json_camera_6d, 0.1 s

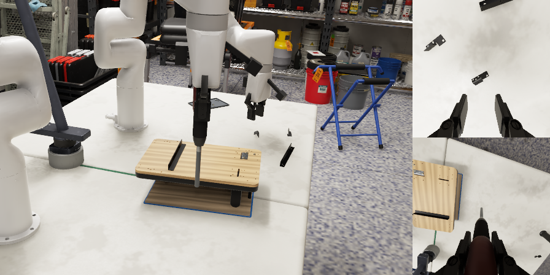R -8 -63 841, -6 91 41, 3 41 -91, 33. L 175 -92 1523, -6 92 40, -63 28 -73, 45. Camera 610, 5 -91 -40
{"right": {"position": [-0.008, -0.063, 0.841], "rotation": [0.998, 0.042, 0.050, 0.028, 0.415, -0.909], "gripper": 0.033}, "left": {"position": [0.175, -0.092, 1.523], "rotation": [0.778, 0.290, -0.557, -0.626, 0.280, -0.728], "gripper": 0.045}}

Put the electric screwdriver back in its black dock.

{"right": {"position": [-0.033, -0.048, 0.796], "rotation": [0.997, 0.045, 0.061, 0.037, 0.411, -0.911], "gripper": 0.000}, "left": {"position": [0.175, -0.092, 1.523], "rotation": [0.778, 0.290, -0.557, -0.626, 0.281, -0.728], "gripper": 0.045}}
